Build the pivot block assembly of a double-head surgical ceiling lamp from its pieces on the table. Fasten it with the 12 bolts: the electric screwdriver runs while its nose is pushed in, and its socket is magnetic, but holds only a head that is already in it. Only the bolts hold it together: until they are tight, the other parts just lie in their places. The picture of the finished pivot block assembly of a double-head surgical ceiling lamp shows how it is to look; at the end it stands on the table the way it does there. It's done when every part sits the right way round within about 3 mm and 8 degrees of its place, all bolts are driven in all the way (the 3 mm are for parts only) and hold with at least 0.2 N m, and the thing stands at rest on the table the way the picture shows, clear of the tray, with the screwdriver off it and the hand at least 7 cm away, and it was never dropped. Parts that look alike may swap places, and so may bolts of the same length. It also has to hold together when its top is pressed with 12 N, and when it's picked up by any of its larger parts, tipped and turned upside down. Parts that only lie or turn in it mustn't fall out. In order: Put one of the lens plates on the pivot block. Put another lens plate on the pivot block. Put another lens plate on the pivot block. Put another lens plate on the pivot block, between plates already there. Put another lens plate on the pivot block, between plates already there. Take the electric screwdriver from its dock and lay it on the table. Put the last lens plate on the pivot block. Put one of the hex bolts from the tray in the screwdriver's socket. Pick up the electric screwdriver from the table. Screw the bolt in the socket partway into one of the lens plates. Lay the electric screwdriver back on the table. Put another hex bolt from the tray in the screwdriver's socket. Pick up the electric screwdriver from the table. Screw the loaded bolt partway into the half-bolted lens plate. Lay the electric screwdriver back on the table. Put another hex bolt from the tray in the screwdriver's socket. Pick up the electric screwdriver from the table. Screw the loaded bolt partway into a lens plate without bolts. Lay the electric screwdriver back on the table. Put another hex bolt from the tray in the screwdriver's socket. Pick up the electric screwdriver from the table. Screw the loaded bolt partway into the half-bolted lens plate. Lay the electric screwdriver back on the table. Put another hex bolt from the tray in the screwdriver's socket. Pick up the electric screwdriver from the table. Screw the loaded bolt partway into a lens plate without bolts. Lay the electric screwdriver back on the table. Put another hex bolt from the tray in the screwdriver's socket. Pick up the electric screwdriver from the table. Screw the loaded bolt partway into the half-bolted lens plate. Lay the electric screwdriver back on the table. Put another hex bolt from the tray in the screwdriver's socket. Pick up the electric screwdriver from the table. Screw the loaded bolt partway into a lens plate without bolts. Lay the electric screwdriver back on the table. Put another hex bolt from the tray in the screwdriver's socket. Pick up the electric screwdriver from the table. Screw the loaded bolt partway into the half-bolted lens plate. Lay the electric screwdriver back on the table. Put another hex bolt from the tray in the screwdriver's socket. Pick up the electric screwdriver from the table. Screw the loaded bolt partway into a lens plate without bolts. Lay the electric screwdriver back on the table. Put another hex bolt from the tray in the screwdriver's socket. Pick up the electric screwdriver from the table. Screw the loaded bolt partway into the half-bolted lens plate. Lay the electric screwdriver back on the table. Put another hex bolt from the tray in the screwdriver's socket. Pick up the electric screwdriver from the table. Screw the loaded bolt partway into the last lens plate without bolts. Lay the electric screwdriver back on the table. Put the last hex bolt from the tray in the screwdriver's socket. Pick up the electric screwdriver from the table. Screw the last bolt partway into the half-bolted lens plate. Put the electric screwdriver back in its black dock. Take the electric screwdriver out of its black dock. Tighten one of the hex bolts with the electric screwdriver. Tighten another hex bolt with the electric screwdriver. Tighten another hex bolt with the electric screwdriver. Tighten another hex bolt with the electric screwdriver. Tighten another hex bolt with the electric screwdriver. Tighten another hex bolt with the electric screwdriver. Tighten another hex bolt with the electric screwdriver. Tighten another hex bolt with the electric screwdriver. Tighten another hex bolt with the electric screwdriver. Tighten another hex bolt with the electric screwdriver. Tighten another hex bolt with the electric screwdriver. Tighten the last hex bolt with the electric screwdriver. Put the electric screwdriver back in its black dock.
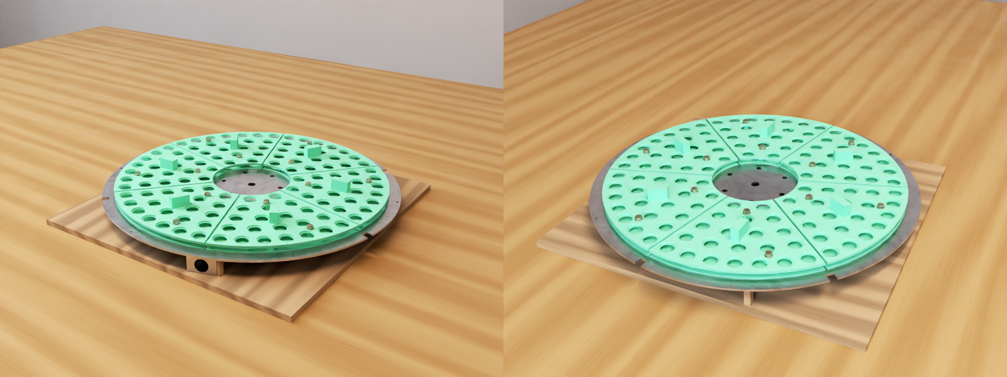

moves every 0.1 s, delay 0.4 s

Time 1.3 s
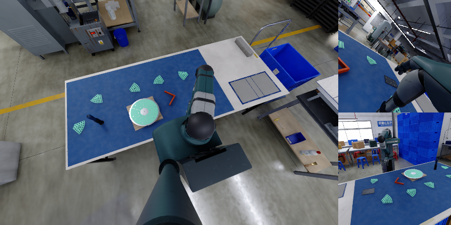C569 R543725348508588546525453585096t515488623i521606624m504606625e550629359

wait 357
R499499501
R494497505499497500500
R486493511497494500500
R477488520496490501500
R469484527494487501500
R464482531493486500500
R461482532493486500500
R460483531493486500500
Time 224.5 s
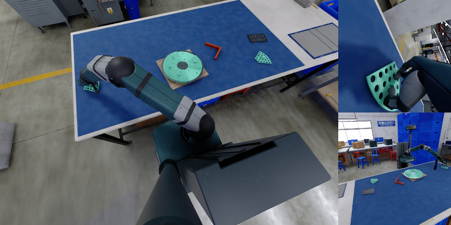C569 R364666371496587549400501491012t518528606i518566608m507545564e462574315

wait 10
R500500501t500501500i500499500m500499503
Rt500502499i500498499m500499510
Rt500504498i500496498m500499508
Rt500507498i501493497m500500502
Rt500510497i501491496m500500497
Rt501514494i502488494
Ri502488494m500500497
Rt502514494i503487494m500500497
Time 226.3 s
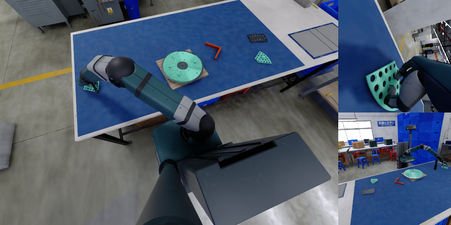C569 R364666371496587549400501491008t518530605i518563607m507543572e462574315

Rm500500497
Rt501512494i502488494m500500497
Rt501510495i500489495m500500497
R501501500t501508496i500491496m500501498
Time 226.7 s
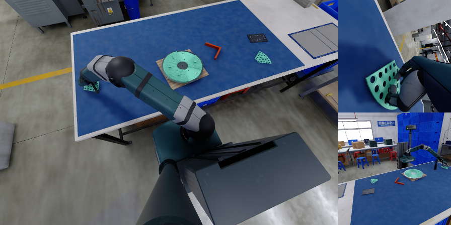C569 R364666371496587549400501491004t518533605i518562607m507544568e462574315

Rt501507496i501492496m500501498
R501499501t501505497i501494497
R500495500t501504498i500495498
R500490500
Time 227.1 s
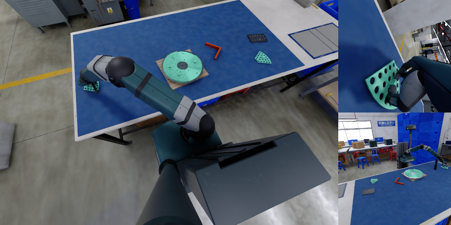C569 R364666371496587549400501491004t517533606i518561607m507544564e462574315

R501489500i500496498
R501491501t500504498
Rt500503498
hold
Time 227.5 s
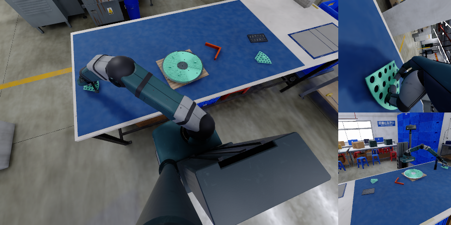C569 R364665371496587549400501491005t518533606i518561607m507545563e462573315

hold
hold
hold
hold
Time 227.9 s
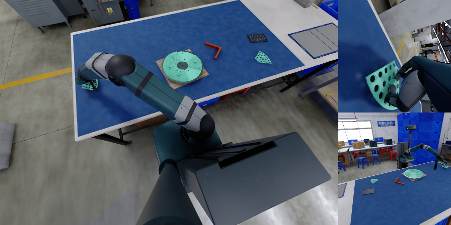C569 R364662371496587549400501491005t518533606i518561607m507545563e463571314

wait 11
R501495500
R500487500
R503475502500501500500
R510464506500502500500
R519459513500503500500
R527463521500505500500
R534469527500506500500
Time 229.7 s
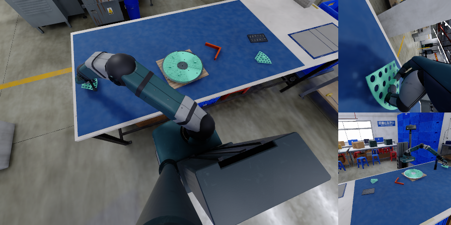C569 R364660371496587549400501491005t518533605i518561607m507545563e463570314

R538471529500507499500t500504499
R539472529500507499500
R540474528500507499500
R542476528500507499500t500505498i501494498
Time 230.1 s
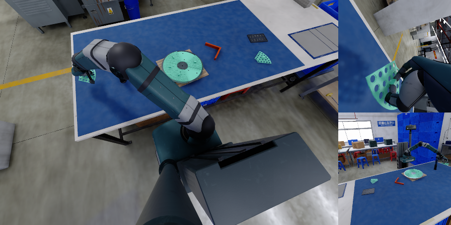C569 R371645376498587549400500495005t518533605i518561607m507545563e470560314

R544478527500507500500
R546480527500508500500
R547481525500508499500i501495498
R548483524500508499500t500504498i501496498
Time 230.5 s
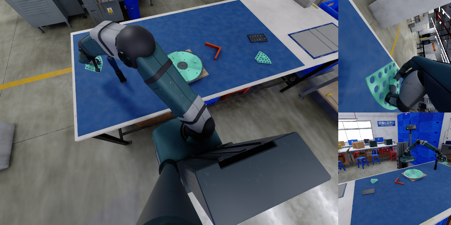C569 R387633387503587549400501505005t518533606i518561607m507545563e481551315

R550486524500508499500t500504499
R552488522501508499500t499503499
R553490519501508499500t499498502i499502502m500499509
R553491517500508499500i499503502m500499508
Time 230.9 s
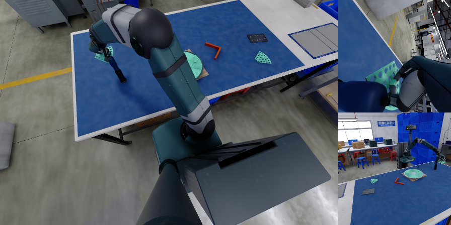C569 R406624397508587549401501516005t518533606i518561608m507545563e491543314

R489502497500498500500i499503502
Rt500499500m499500505
hold
Rm500500502
